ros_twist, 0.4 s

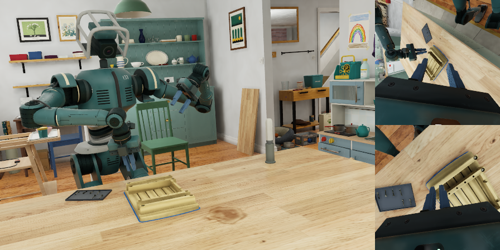R 464 -125 102, -17 25 -95, 66 75 8, 10. L 375 173 290, 0 -70 -71, 0 71 -70, 48. Base. Camera 1581 -668 447, -79 58 -16, 60 80 -8

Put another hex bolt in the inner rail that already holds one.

right_twist: {linear: {x: -0.096, y: -0.180, z: -0.035}, angular: {x: 0.61, y: 0.78, z: -0.05}}
right_gripper: {position: 0.010}
left_twist: {linear: {x: 0.000, y: 0.000, z: 0.000}, angular: {x: 0.00, y: 0.00, z: 0.00}}
left_gripper: {position: 0.048}
cmd_vel: {linear: {x: 0.000, y: 0.000}, angular: {z: 0.000}}
